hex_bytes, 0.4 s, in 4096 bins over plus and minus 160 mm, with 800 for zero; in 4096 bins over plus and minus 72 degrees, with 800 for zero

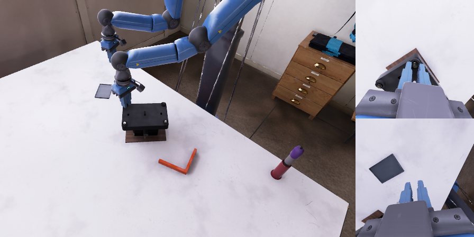R -291 687 1001, 0 100 0, 34 0 94, 15. L -176 712 703, 0 100 -1, 61 1 79, 16. Base. Camera 835, 7 75 66, 100 -9 0

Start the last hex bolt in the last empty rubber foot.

800800800800800800D648098347F67FC7FA4B3FFF800800800
